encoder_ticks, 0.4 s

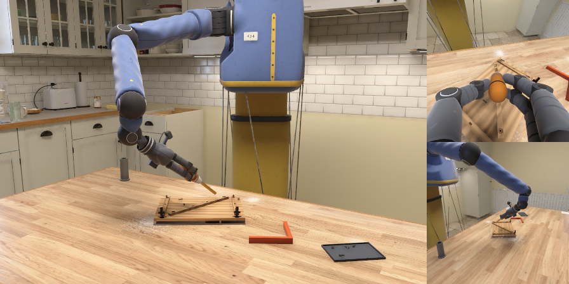R joints 78 35 -114 64 -70 55 72, 728 -250 155, -51 60 -61, 74 67 5, 18, tips 0 -25 175, 15 18 177, -15 14 176. Torso joints 904. Base. Camera 2032 17 523, -97 -13 -19, -13 99 0
2938,2452,753,2775,1252,2673,2862,18,0,-25,175,15,18,177,-15,14,176,904,0,0,2048

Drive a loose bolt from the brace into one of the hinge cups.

2933,2454,744,2806,1294,2672,2768,4,0,-5,167,15,-2,168,-15,1,170,904,0,0,2048
